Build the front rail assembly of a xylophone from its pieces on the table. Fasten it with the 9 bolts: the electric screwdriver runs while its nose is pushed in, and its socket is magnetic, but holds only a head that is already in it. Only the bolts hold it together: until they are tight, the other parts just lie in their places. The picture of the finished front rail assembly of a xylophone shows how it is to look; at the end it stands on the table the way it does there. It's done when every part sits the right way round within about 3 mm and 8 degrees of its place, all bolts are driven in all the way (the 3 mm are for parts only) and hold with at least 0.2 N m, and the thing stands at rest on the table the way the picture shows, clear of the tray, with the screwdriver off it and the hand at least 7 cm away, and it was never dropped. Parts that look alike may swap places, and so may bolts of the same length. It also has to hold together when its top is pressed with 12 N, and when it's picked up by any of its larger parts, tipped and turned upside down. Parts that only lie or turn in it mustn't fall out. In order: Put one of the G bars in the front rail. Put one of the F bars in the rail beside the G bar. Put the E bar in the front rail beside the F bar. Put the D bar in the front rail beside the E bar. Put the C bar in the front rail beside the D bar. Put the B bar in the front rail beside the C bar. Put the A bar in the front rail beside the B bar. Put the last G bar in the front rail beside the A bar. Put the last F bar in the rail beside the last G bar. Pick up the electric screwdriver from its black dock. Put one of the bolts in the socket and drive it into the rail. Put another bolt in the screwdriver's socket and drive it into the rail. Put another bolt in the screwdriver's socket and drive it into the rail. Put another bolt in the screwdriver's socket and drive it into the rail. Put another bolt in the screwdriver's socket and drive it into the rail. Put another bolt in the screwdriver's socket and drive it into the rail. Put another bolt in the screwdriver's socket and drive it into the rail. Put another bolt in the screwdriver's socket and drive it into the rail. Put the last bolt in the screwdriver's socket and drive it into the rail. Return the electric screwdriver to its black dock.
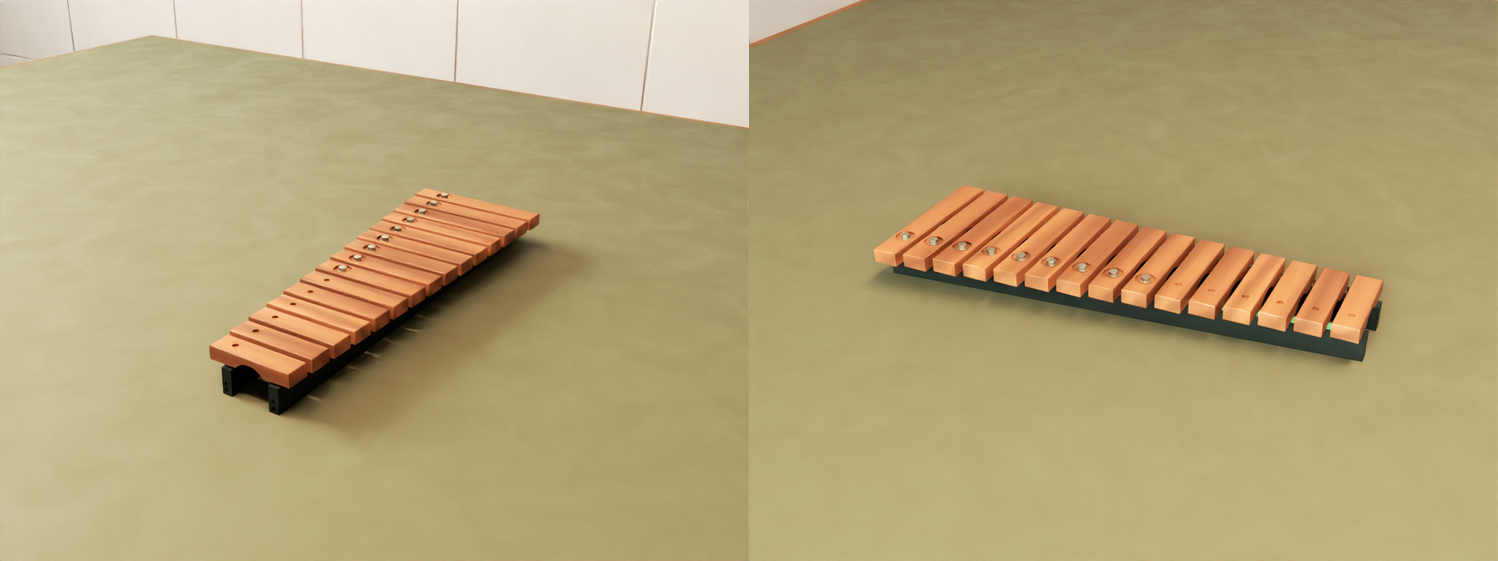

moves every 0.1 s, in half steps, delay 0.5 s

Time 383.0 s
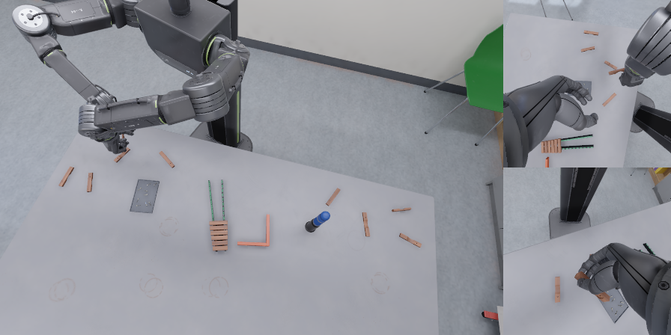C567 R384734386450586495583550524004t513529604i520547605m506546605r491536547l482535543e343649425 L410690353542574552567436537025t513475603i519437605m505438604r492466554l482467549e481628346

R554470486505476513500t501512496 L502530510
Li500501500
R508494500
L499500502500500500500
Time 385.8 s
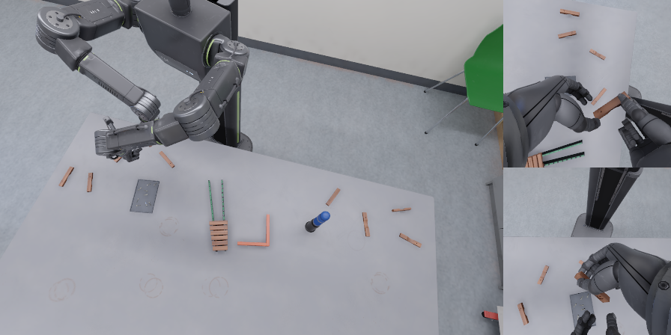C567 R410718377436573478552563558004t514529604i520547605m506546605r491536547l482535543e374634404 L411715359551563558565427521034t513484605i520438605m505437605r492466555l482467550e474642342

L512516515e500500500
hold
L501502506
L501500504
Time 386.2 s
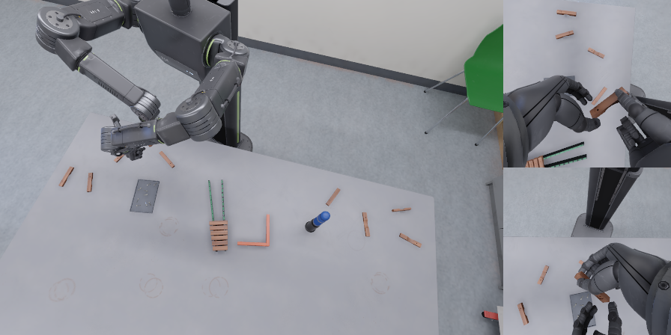C567 R410718377436573478552563558004t514529604i520547605m506546605r491536547l482535543e374634404 L413718361552566554568429521034t513484605i520438605m505437605r492466555l482467550e475642342

hold
Lt500494500i500505500m500505500
hold
Lt500495500m500505500
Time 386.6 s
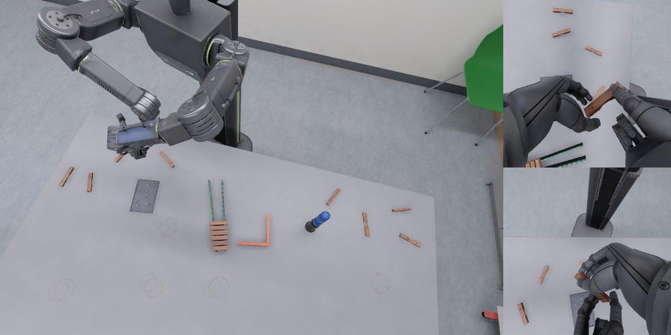C567 R410718377436573478552563558004t514529604i520547605m506546605r491536547l482535543e374634404 L416721364552567553569430520034t513484605i520438605m505437605r492466555l482467550e476642342

Lt500496499m500502499
Lt501491498i499504499m500504499r500500498l500500498
Lt501487496i499506498m500506498l501500498
Lt501488496i499506498r500500497
Lt501491497i500505499m500505498l501499498
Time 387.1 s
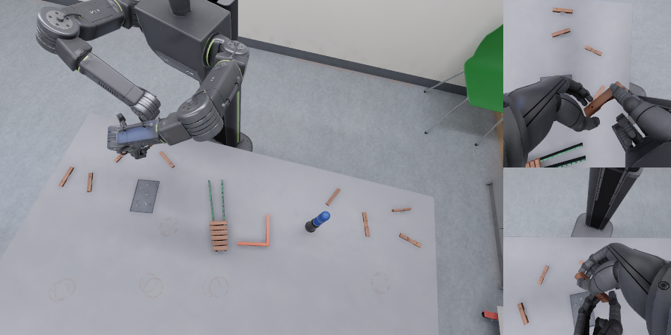C567 R410718377436573478552563558004t514529604i520547605m506546605r491536547l482535543e374634404 L416722364552567553569430520027t513480605i520441605m505440605r492466555l482467550e476642342

Lr500500498
Lr500500498l500500498
Li499505499m499504499r500500498l500500498
Lr500500498
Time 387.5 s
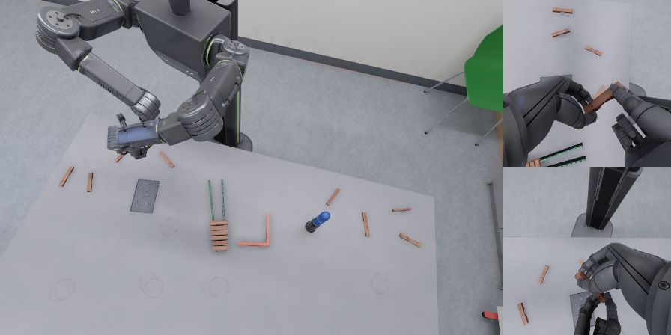C567 R410718377436573478552563558004t514529604i520547605m506546605r491536547l482535543e374634404 L416722364552567553569430520013t513471603i519446604m505445604r492466554l482467548e476642342

Lr500500498l500500498
Lt501491498m500504499r500500498
Rt500512496 Li500505499r500499498l500499498
hold
Lt500490497i500506499m500505499
Li499507498m500506498r499499499
hold
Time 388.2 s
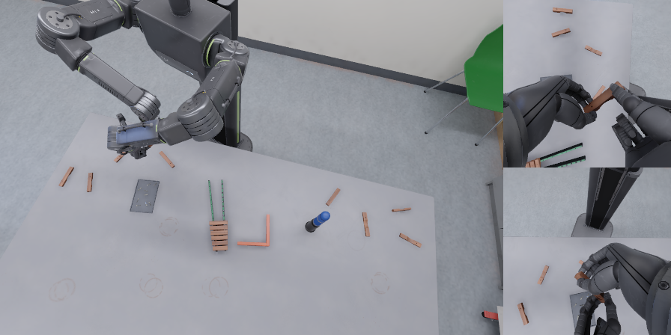C567 R410718377436573478552563558004t514529604i520547605m506546605r491536547l482535543e374634404 L416722364552567553569430520012t513471603i519446605m505446604r492466550l482466545e476642342

Lt501489497
Lr500499499
hold
hold
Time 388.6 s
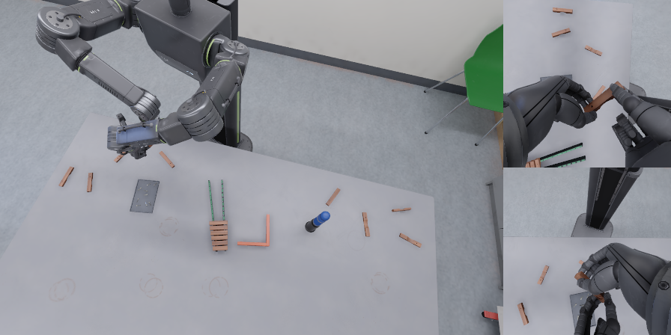C567 R410718377436573478552563558004t513529604i520547605m506546605r491536547l482535543e374634404 L416722364552567553569430520012t513471603i520446605m505446605r492466548l482465543e476642342

Lr500499500
hold
hold
hold
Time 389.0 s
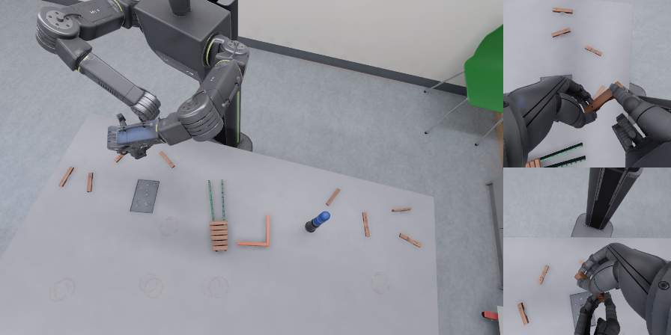C567 R410718377436573478552563558004t513529604i520547605m506546605r491536547l482535543e374634404 L416722364552567553569430520012t513471604i519447605m505447605r491465547l482465543e476642342

hold
hold
hold
hold
hold
hold
Lt501488496
hold
Rt501513496
hold
hold
Rm499493496
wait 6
Rt501508498i499496499m500495498
Rt500502500i500499500m500499500 Lt502488496
Rt500499500i500501500m500501500
Rt500499500i500502500m500502500
Rt500498499i500502499m500502499 Lt501488496
Rt500498500i500503500m500502500
Rt500498500i500502500m500502500
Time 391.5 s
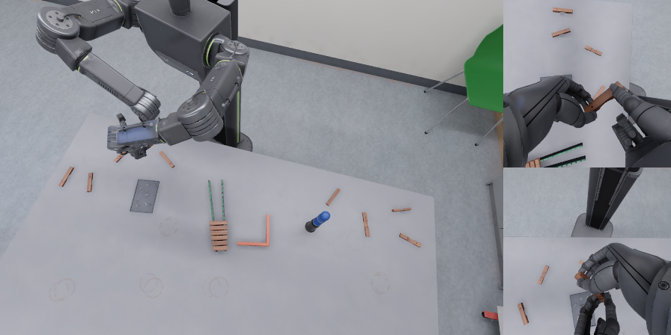C567 R410718377436573478552563558004t513529604i520547605m505546605r491536547l482535543e374634404 L416722364552567553569430520012t513471604i519447605m505447605r492464547l482465543e476642342

Rt500499500i500503500m500502500r500500501l500500501
Rt500498500i500504500m500505500r500500502
Rt500495500i500507500m500508500r500498505l501498504
Rr500499503l500499503
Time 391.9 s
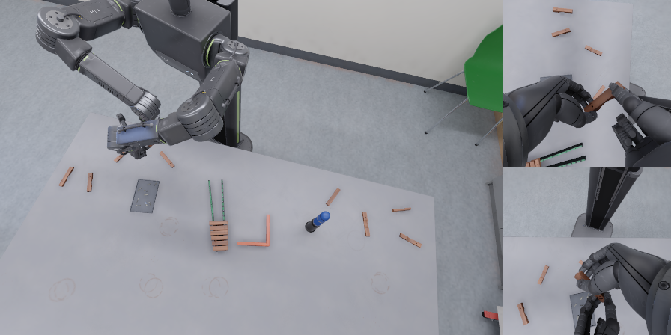C567 R410718377436573478552563558008t513527605i520549605m506548605r491536547l482535543e374634404 L416722364552567553569430520012t514471604i519447605m505447605r492464547l482465543e476642342

Rr500497504l501498505
Rr500498503l500499503 Lm500505499
Ri499501500l500499503
R503494505r500500502
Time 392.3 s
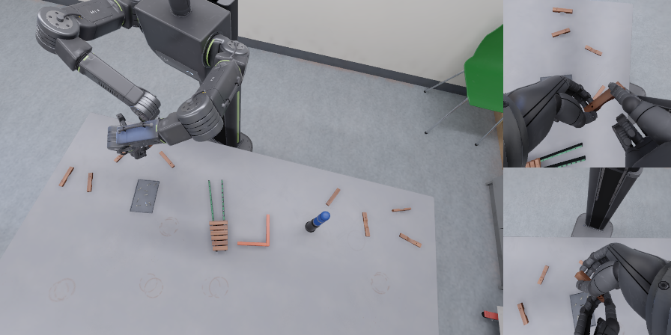C567 R410718377436573478552563558015t513525604i521553605m506552605r491536548l482535543e374634404 L416722364552567553569430520012t514471604i519447605m505447605r492464547l482465543e476642342

R515482509
R528468511r500501501 Lm499505498
R535460514r500501501e510490499 L500500502
R535460514e506500499 L503504497500502500500
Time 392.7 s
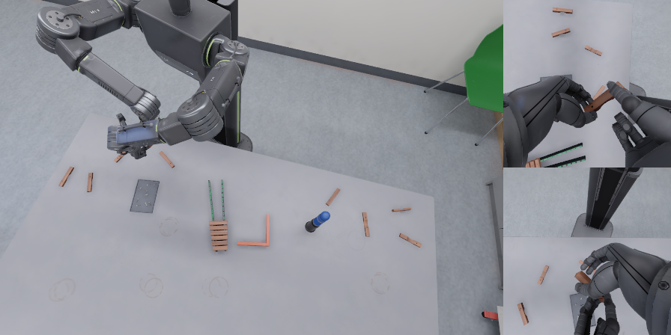C567 R410718377436573478552563558024t513521604i521558605m506558605r492533553l482533548e374634404 L416722364552567553569430520012t514471604i519447605m506447605r492464547l482465543e476642342

R521474509 L515514488500510500500
R510486506 L531526477498518500500
L552536468498530500500
L567544464497540503500
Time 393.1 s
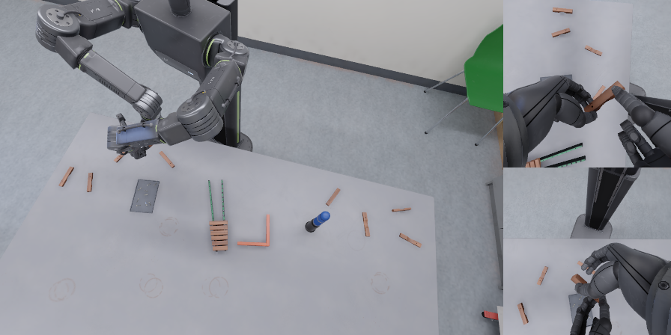C567 R413714378436573478552563558024t513521604i520558605m506558605r492533555l482533549e375633405 L416722364552567553569430520012t514471604i519447605m505447605r492464547l482465543e476642342

L575548462497546505500e545542482
L575548462497546505500
L573546463496546507500
L573546463496546509500
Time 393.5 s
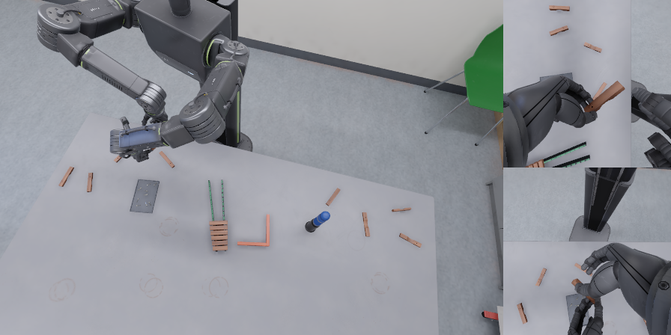C567 R416710379436573478552563558024t513521604i520558605m506558605r492534555l482533550e376633405 L419725361556567549570430516012t514471604i519447605m505447605r492464547l482465543e477643341

R499500502 L573544463495546512500e564542492
L573544463495544514500
L573542463496544516500
L574540465496542517500e577538503
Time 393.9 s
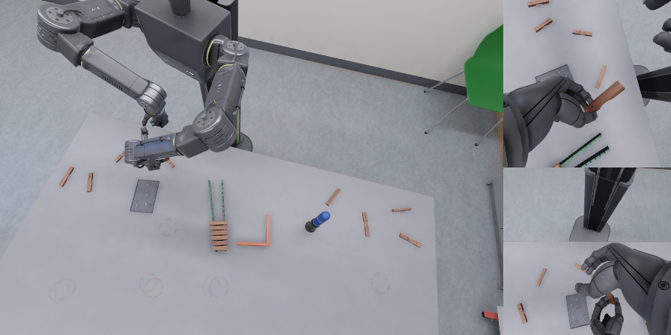C567 R417710379436573478552563558024t513521604i520558605m506558605r492534555l482533550e376632405 L432733354564569533574433498012t514471604i519447605m505447605r492464547l482465543e485649338

L572540467499542519500
L572538467499540521500
L572538465500540523500t500488496
L572538465502540524500
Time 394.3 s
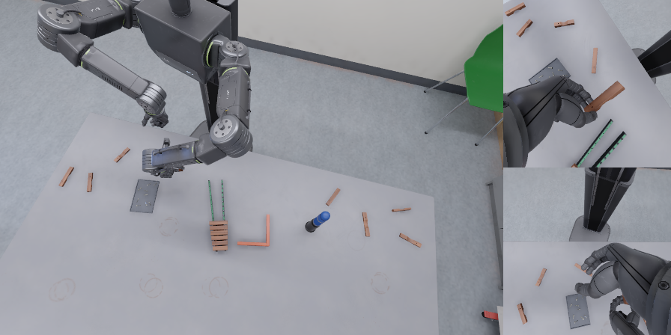C567 R417710379436573478552563558024t513521604i520558605m506558605r492534555l482533550e376633405 L444741346565575513576438479012t514471604i519447605m505447605r492464547l482465543e496656337

L569538464502540524500
L568538466505538526500
L566536467507536527500t501488496
L566534469509536527500
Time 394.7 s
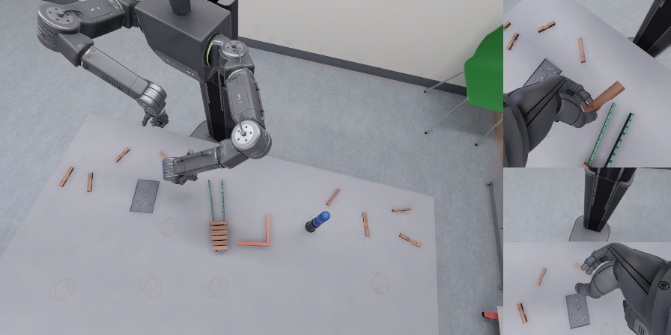C567 R417710379436573478552563558024t513521604i520558605m506558605r492534555l482533550e376632405 L457748339556583497575447461012t513471604i519447605m505447605r492464547l482465543e510661338

L566532469511536528500
L564532469511534528500
L562532468513534528500
L560532468515534527500
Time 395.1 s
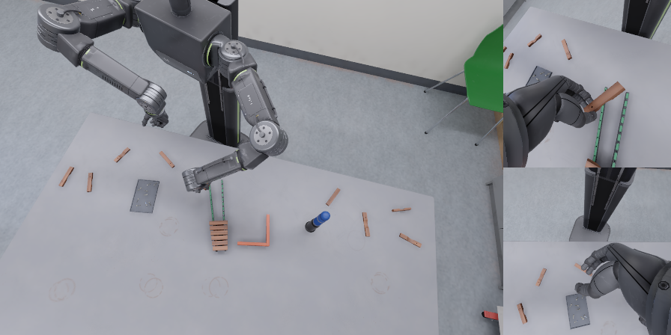C567 R417710379436573478552563558024t513521604i520558605m506558605r492534555l482533550e376632405 L468756332541590487571460443012t513471604i519447605m505447605r492464547l482465543e523666342

L558532467518534529500
L554530470518532529500
L547526474517526525500
L537520482513522517500
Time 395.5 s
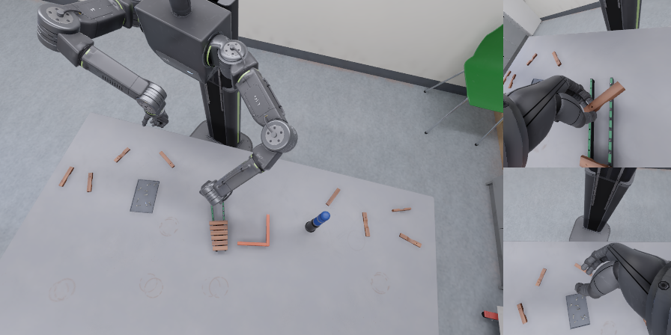C567 R417710379436573478552563558024t513521604i520558605m506558605r492534555l482533550e376632405 L478761327525596487565474428012t513471604i519447605m505447605r492464547l482465543e531670346

L522512490507514511500
L510504498
hold
hold
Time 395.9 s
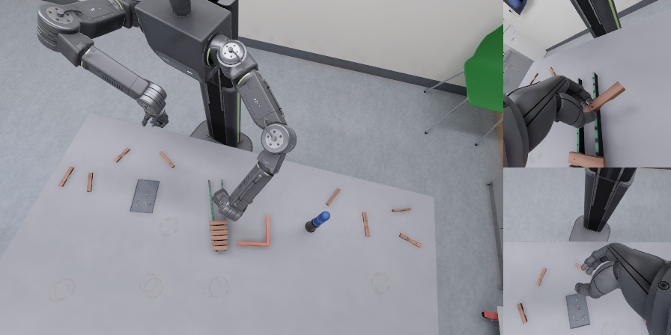C567 R417710379436573478552563558024t513521604i520558605m506558605r492534555l482533550e376632405 L488768321504600495550494414012t513471604i519447605m505447605r492464547l482465543e532676347

hold
Lt502488496
hold
hold
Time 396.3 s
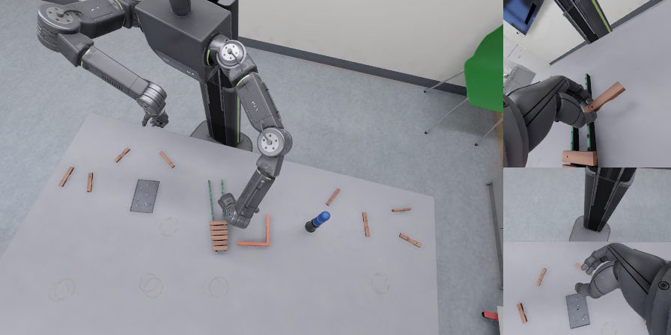C567 R417710379436573478552563558024t513521604i520558605m506558605r492534555l482533550e375632405 L492770319497600500544501410012t513471604i519447605m505447605r492464547l482465543e529680347

hold
hold
B499501499
B496505492
B491512480
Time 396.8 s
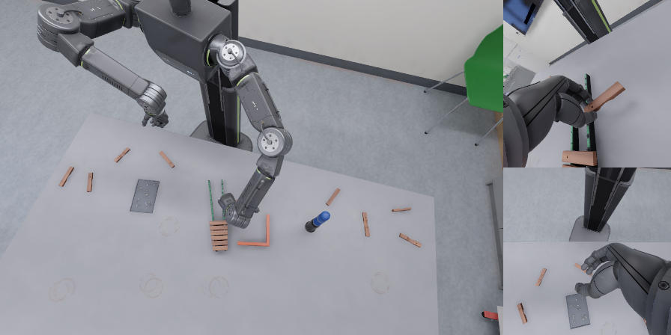C567 R417710379436573478552563558024t513521604i520558605m506558605r492534555l482533550e376632405 L492770319497600499544501410012t513471604i519447605m505447605r492464547l482465543e529680347

B486521467
Lt501488496 B480530455
B475537444
B472543435
B470547428
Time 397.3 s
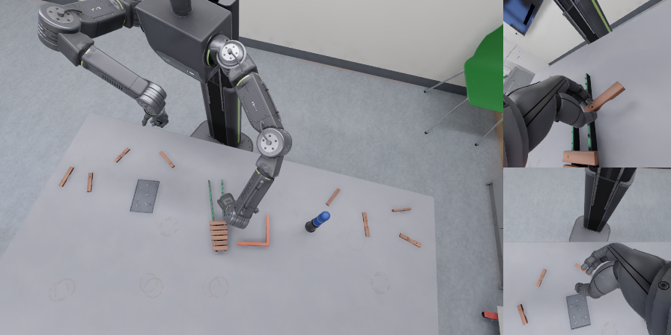C567 R417710380436574479553563557024t513521604i520558605m506558605r492534555l482533550e376632405 L491770319497600499542501409012t513471604i519447605m505447605r492464547l482465543e529680346

B469550424
B468551423
Lm500506498 B468550425
B470547429
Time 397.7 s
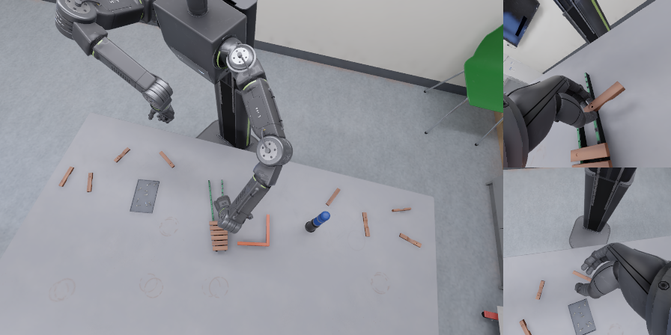C567 R423710387433573488561563549024t513521604i520558605m506558605r492534555l482533550e385632416 L488770316497600500529501404012t513471604i519447605m505447605r492464547l482465543e529680339

B473543435
B476537443
Lm500505497 B480530453
B485522465
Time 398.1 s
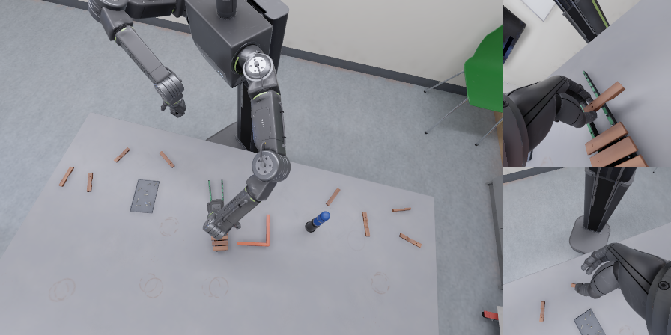C567 R434710396432573504570563534024t513521604i520558605m506558605r492534555l482533550e402632433 L481770312497600501507501400012t513471604i519447605m505447605r492464547l482465543e526680325

B490514478
Li499506499
hold
hold
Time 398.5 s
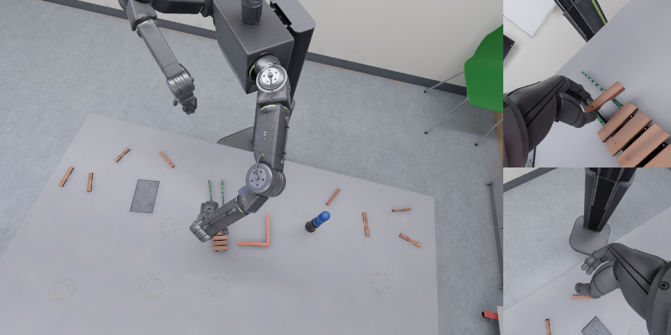C567 R444710401434573516575563521024t513521604i520558605m506558605r492534555l482533550e421632444 L475770310497600501488501401012t513471604i519447605m505447605r492464547l482465543e521680314

hold
hold
hold
hold
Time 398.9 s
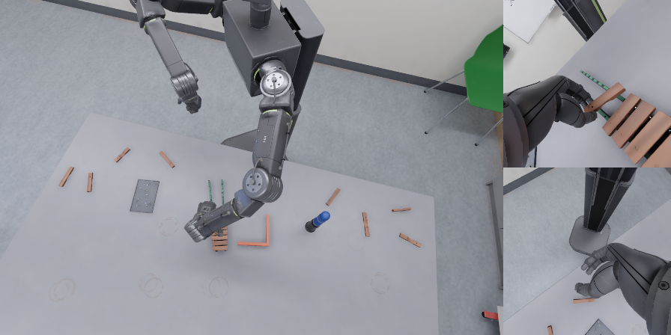C567 R447710402435573520576563516024t513521604i520558605m506558605r492534555l482533550e428632448 L473770310497600501483501402012t513471604i519447605m505447604r492464547l482465543e518680311

hold
hold
hold
hold
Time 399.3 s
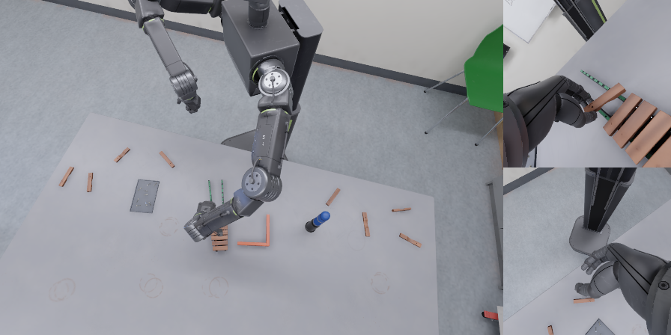C567 R447710403435573520576563517024t513521604i520558605m506558605r492534555l482533550e428632447 L473770310497600501483501401012t513471604i519447605m505447604r492464547l482465543e519680311

hold
Lm500505499
hold
hold
